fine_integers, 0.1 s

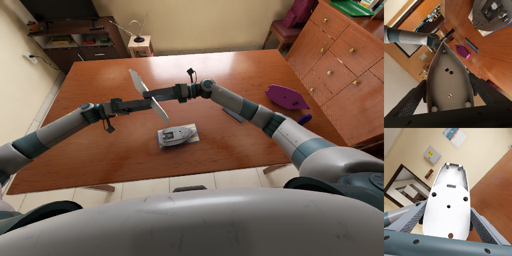R 559 139 239, -8 100 -2, 54 3 -84, 111. L 534 138 223, 9 -100 2, 54 3 -84, 112. Base. Camera 122 -5 694, 50 -5 -86, -9 -100 0
55875,13905,23877,-15216,-5159,-3761,11079,53397,13835,22279,4512,18704,-18582,11171,0,0,0

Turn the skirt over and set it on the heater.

55871,13913,23877,-15202,-5159,-3772,10081,53395,13817,22296,4571,18636,-18555,12671,2,-1,1
